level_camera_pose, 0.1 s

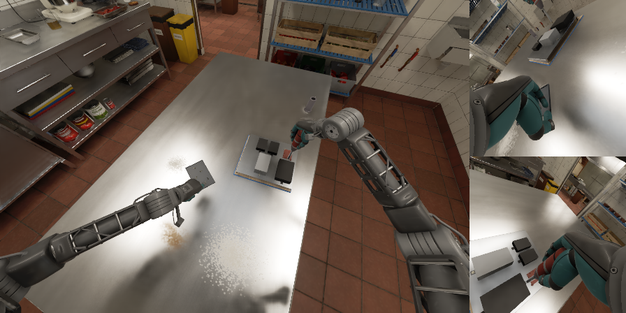R 258 521 390, -1 100 -5, -20 5 98, 27, tips 15 25 124, 24 66 125, 6 67 125, -10 43 56. L -175 683 223, -11 99 13, -67 2 -74, 2, tips 17 -35 106, 18 -59 108, 6 -43 74, -10 -40 66. Base. Head 0 58. Camera 1475, 0 85 52, 100 0 0
R564630348499600495480505598027t500500500i500500500m500500500r500500500 L456671306489599513433502426002t500500500i500500500m500500500r500500500 B500500500 E500500

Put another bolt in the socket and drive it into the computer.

R565630348499600495480505598012t503531489i498484495m500487495 L456671309488599510446502416001m500500499
